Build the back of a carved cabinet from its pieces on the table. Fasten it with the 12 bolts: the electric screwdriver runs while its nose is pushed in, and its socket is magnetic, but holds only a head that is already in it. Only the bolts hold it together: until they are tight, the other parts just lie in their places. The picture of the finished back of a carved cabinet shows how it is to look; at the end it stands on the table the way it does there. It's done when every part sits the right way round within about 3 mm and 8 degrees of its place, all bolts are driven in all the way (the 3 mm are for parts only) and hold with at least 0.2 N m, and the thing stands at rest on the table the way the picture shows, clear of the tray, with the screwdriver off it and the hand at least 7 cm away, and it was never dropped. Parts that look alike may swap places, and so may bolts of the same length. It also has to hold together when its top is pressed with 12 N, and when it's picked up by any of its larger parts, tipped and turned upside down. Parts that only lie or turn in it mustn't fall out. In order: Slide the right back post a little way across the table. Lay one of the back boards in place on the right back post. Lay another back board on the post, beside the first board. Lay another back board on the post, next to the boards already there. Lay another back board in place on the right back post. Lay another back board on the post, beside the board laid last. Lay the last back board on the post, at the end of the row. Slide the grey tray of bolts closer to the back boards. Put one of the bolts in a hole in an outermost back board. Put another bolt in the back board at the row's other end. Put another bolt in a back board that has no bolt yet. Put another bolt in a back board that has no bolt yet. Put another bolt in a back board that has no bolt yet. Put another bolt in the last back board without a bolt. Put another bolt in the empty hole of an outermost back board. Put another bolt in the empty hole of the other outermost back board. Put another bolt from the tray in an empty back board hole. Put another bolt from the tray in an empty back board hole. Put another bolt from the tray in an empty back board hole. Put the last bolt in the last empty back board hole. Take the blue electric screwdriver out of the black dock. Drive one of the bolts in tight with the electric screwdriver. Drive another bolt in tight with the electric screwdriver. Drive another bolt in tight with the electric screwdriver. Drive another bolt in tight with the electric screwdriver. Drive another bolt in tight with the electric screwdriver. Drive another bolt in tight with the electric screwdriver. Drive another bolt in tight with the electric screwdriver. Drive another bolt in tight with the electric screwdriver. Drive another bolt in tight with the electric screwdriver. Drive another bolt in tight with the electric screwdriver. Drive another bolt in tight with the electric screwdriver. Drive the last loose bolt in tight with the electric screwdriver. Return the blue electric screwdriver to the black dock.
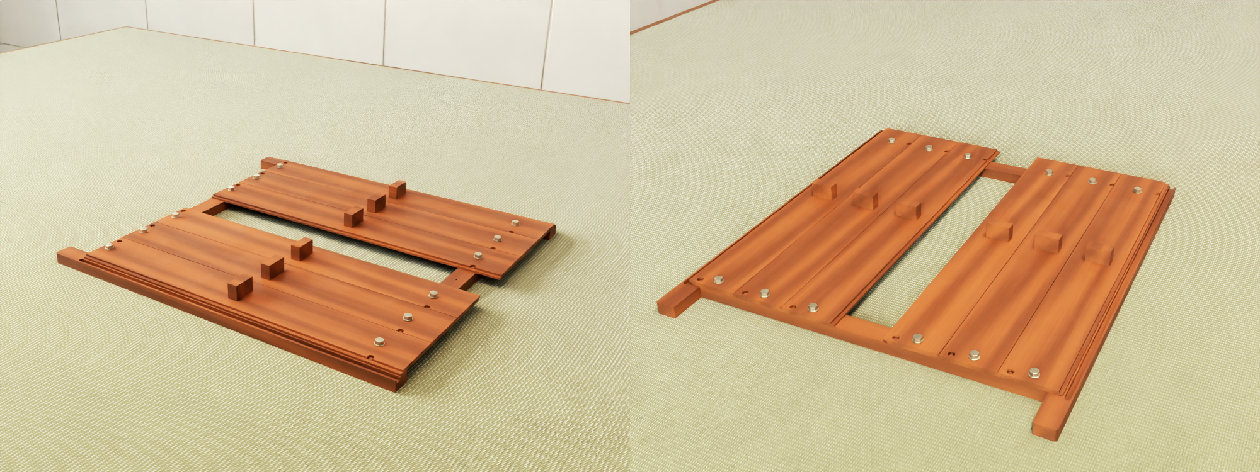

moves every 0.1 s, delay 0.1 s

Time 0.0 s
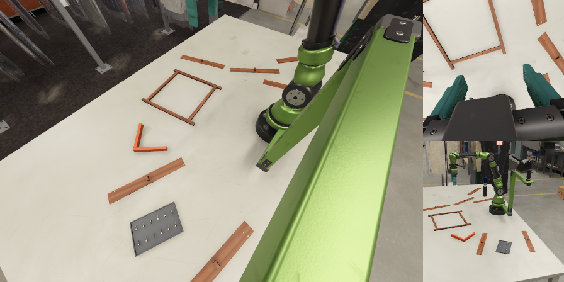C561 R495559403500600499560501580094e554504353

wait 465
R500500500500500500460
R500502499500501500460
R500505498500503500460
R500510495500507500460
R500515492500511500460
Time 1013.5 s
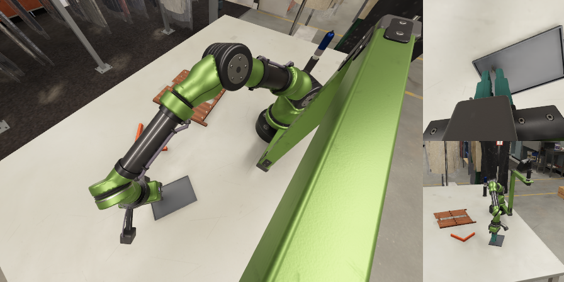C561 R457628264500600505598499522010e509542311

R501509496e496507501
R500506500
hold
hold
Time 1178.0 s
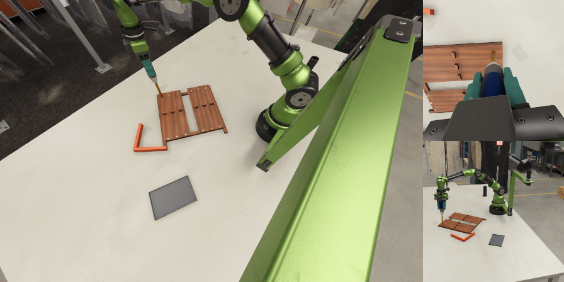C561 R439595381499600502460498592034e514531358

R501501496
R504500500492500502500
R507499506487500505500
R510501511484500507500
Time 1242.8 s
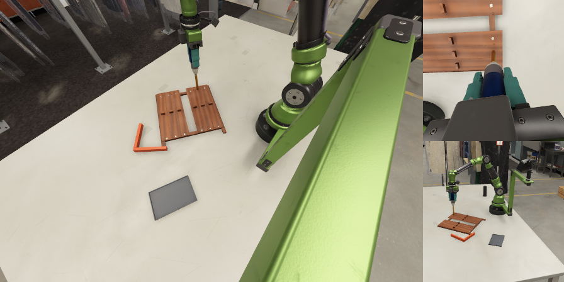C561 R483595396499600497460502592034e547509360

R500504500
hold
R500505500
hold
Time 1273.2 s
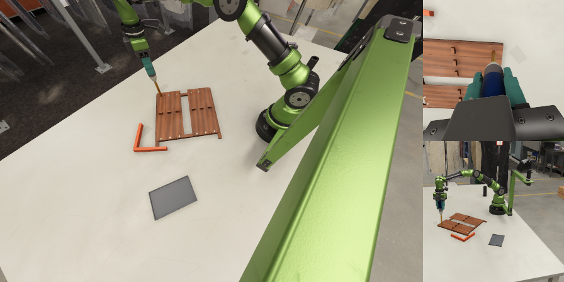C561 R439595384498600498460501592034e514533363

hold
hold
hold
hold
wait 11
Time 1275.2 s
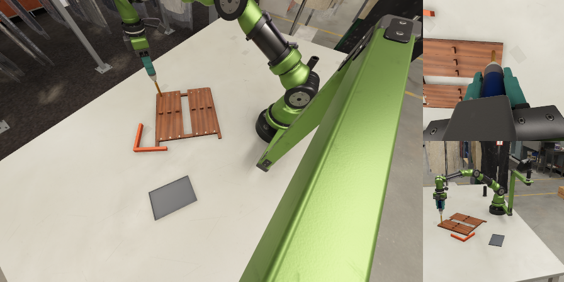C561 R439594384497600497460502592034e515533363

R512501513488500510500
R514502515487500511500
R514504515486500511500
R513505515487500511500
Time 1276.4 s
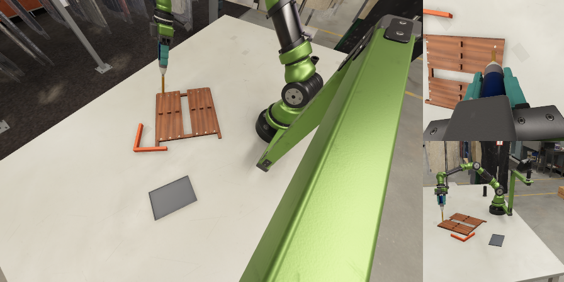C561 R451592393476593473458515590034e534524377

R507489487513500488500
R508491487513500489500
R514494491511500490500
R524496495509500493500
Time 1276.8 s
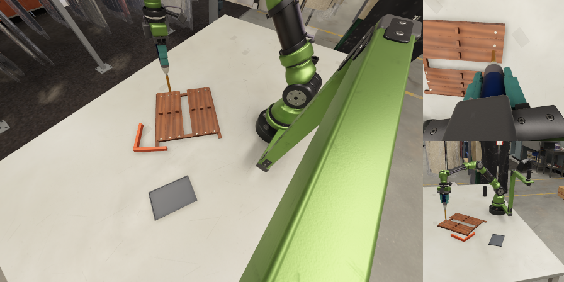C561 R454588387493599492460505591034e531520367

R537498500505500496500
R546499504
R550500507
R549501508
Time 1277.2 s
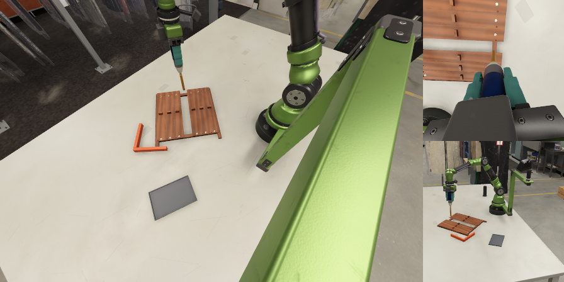C561 R471587388497600498460501592034e540512361

R545503508
R538505507
R528506505
R518505503
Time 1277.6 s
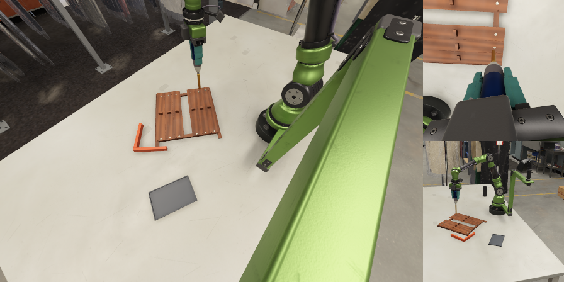C561 R489589391497600498460501592034e552505356

R509503501
hold
hold
hold
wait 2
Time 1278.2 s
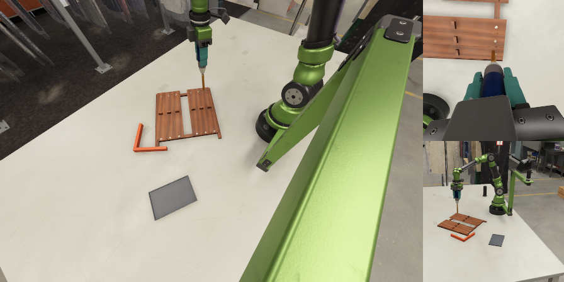C561 R492591392498600498460501592034e555505355

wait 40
R501499501
R502500502
R504501503
R505502504
R505503503
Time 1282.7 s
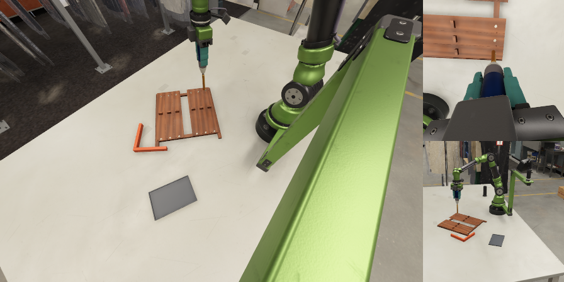C561 R493591392498600498460501592034e555505355

R503503502
R501503501
R500502500
R500503500
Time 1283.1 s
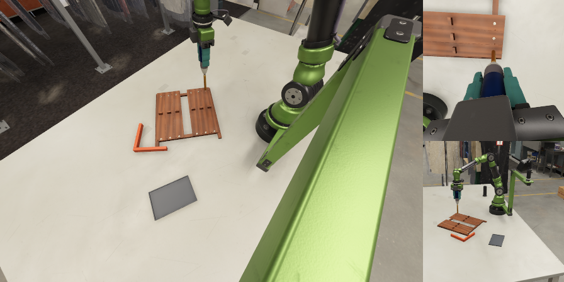C561 R494593393498600498460501592034e555505355

R500504500
R501505500
R500504500
hold
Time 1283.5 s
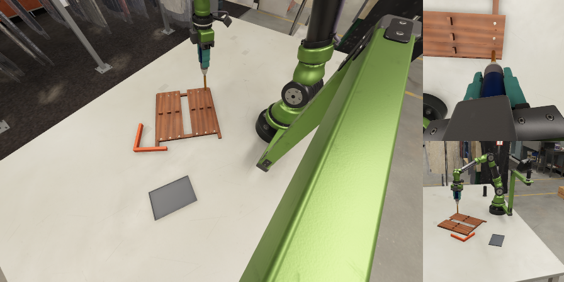C561 R494594393498600498460501592034e555505355

R500503500
R500504500
hold
hold
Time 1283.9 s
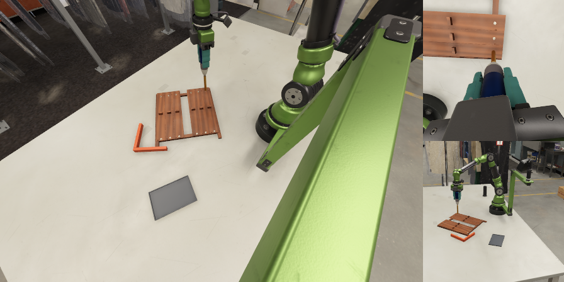C561 R494594393498600498460501592034e555505356

hold
hold
hold
R500504500
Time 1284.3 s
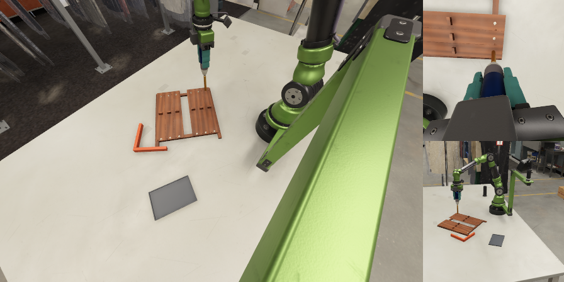C561 R494594393498600498460501592034e555505356

hold
hold
hold
R500504500
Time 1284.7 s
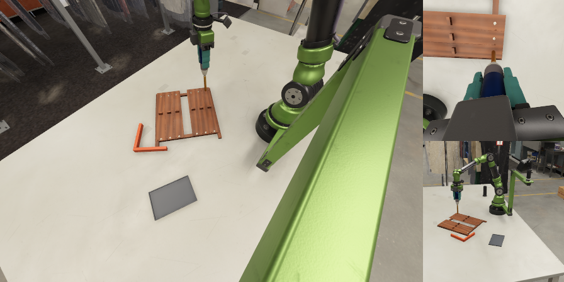C561 R494594393498600498460501592034e555505356

hold
hold
R500504500
hold
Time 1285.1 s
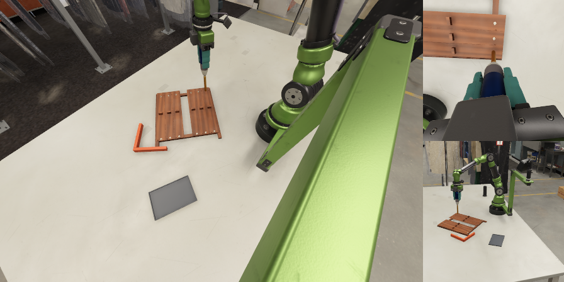C561 R494595393498600498460501592034e554505356

hold
R500504500
hold
R500504500
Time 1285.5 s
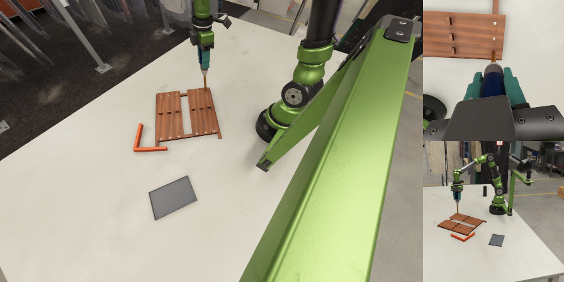C561 R494595393498600498460501592034e554505356

hold
R500504500
hold
R500504500
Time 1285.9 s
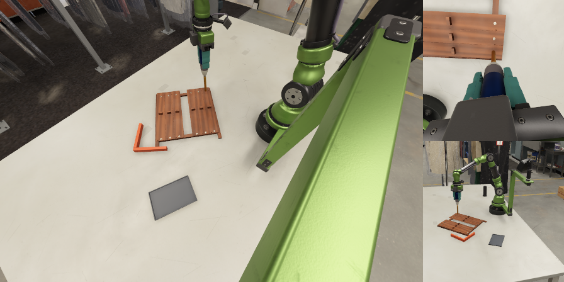C561 R494595393498600498460501592034e554505356

hold
R500504500
hold
hold
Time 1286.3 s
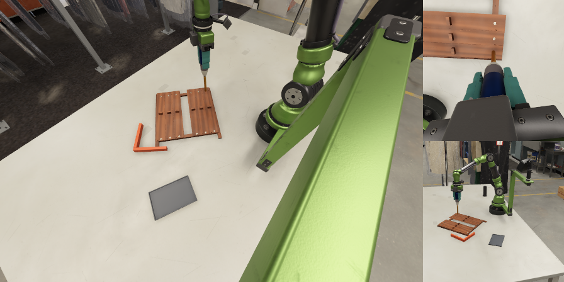C561 R494595393498600498460501592034e554505356

hold
hold
hold
hold
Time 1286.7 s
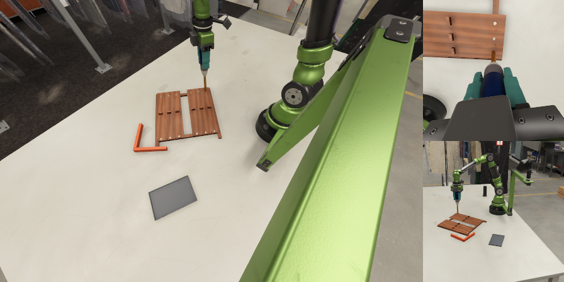C561 R494595393498600498460501592034e554505356

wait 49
R500502500
R500500499501500501500
R502499494505500503500
R505500488510500505500
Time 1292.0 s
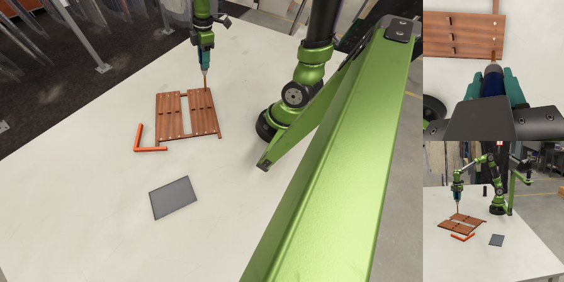C561 R494595393498600499460500592034e555505356

R507502483514499506500
R508504480517499506500
R508506478518500507500
R508507479518500506500
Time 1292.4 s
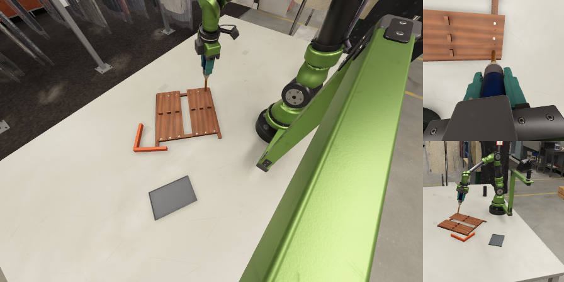C561 R497595386488597521461476589034e563501344

R507505483514500505500
R506502488510500504500
R506496493506500502500
R505489498
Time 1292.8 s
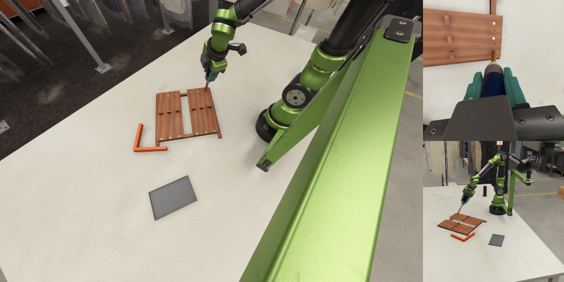C561 R500597379481590539464457582034e571501336

R505488503500501500500
R506492509499502500500
R511492519498505499500
R517490528497507498500
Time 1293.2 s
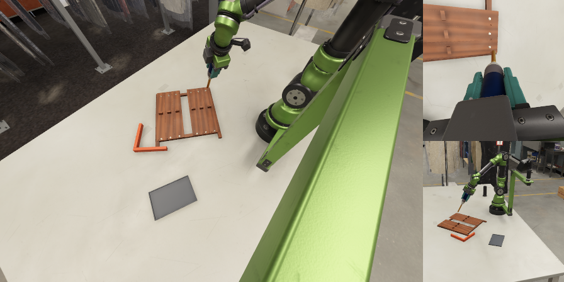C561 R503593382482590539465457583034e574501333

R524487535495509499500
R529486539495510499500
R534486539495510499500
R537487537495509498500
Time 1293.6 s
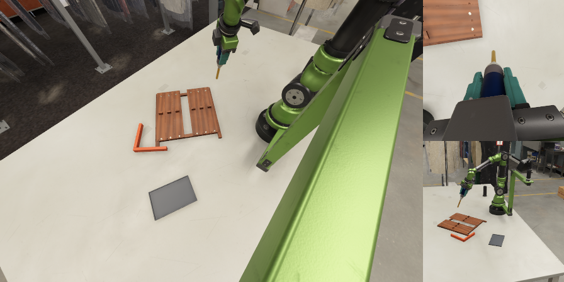C561 R513588397489593534476464590034e575501333

R539487535495508499500
R541488532496508499500
R545488529496508499500
R548489527496508499500
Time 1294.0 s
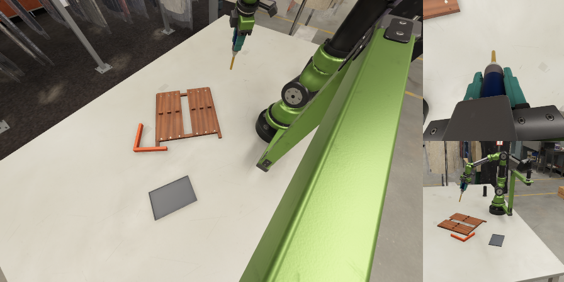C561 R530583411494596528487472595034e575501334

R549489523496508500500
R550488519496508500500
R551488516496507499500
R552489514496507499500
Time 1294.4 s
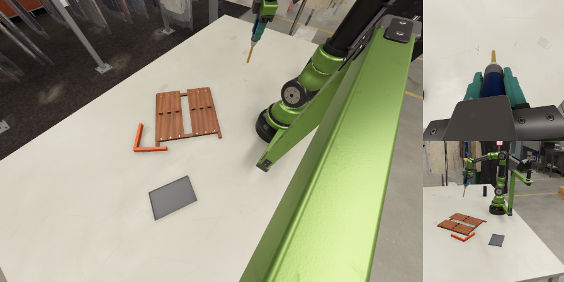C561 R552578420496598522498478598034e576501336

R552489510495508500500
R552488506495509500500
R552488502495509500500
R552488499495509501500
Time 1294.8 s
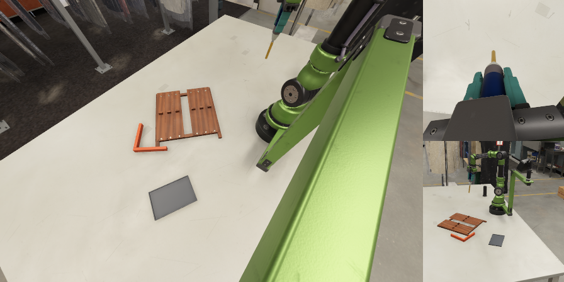C561 R574573424498599515510485598034e575501339

R552487496495509501500
R552485494494510501500
R552484492494510501500
R551485491494510501500
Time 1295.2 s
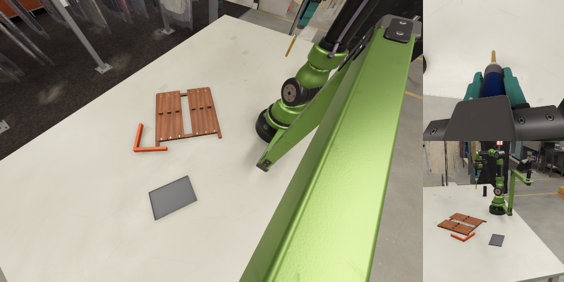C561 R596568422498600507524494597034e575501343

R551488493495508501500
R550492498497506501500
R547497502498504501500
R542501505
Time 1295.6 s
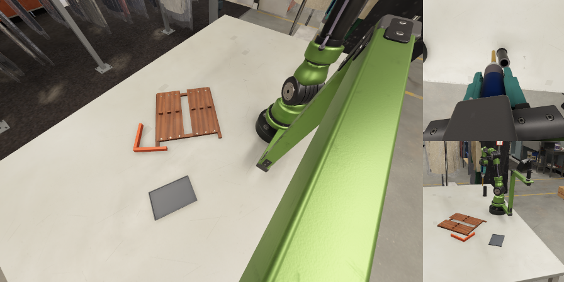C561 R618563421496600501534500594034e575502354

R532502506
R520501504
R509500502
hold
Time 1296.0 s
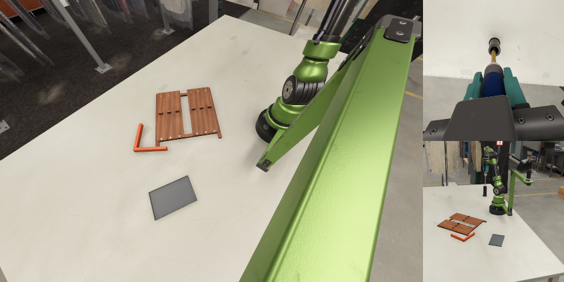C561 R629564423496600501535501594034e578506365

R500499501
hold
R500499500
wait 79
R500500500
R500502500
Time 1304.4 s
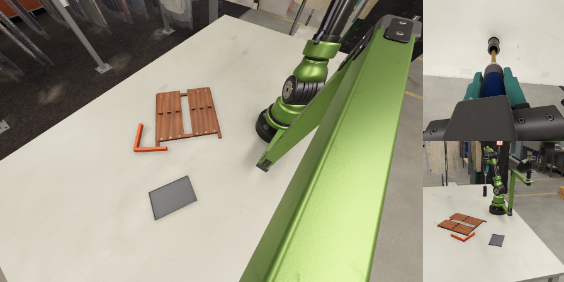C561 R630564423496600501535501594034e578506366

R500507500
R499515500
R499522500
R499527500
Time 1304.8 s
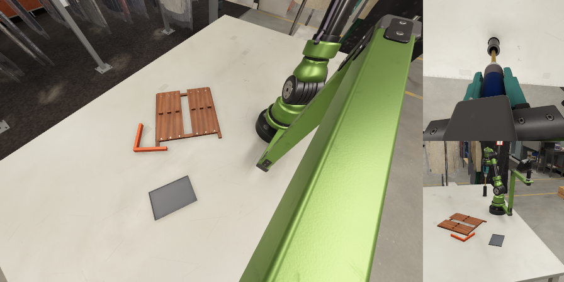C561 R630568423496600501535501594034e578506366

R500530500
R500532500e497504509
R500531500
R500528500
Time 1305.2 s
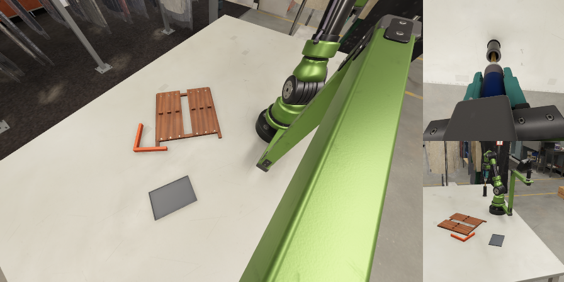C561 R630581423496600501535501594034e578507369

R500523500
R500516500
R500511500
R500509499
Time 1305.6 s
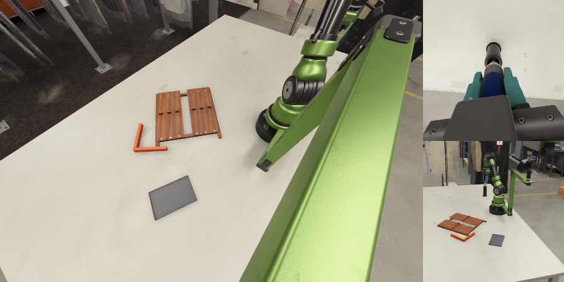C561 R630591423496600501535501594034e578509372

R500507500
R500505501
R500504500
R500503500
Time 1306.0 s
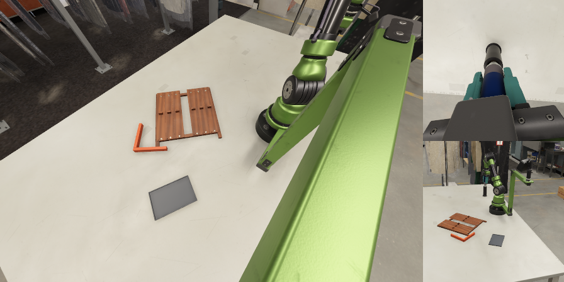C561 R629595423496600501535501594034e578510373

hold
hold
R501500500
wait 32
R501501500500500499526
hold
hold
hold
